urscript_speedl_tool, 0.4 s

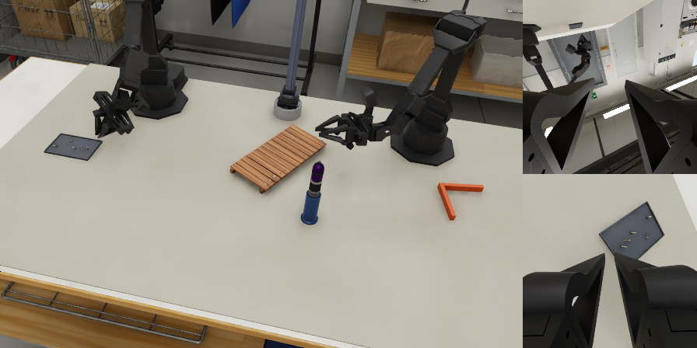R -449 802 1002, -55 83 -6, -63 -37 68, 11. L 191 691 908, -99 -1 -13, 13 -26 -96, 36. Camera 887, 3 69 73, 100 -4 0

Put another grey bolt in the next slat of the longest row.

speedl(in_tool([0.033, 0.062, 0.057, -0.15, -0.08, 0.67]), a=5) # right
rq_move(211) # right
speedl(in_tool([0.000, 0.000, 0.000, 0.00, 0.00, 0.00]), a=5) # left
rq_move(118) # left
